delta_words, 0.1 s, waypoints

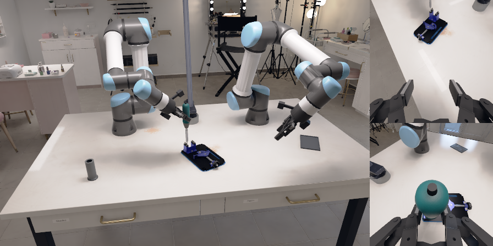R -16 567 1235, 63 67 39, 53 -1 -85, 35. L 395 577 1071, -53 82 23, 40 0 92, 70. Camera 785, -1 44 90, 100 3 0

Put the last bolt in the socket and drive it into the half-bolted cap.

R left 1 down 1 tipaway 1 close 10 L left 1
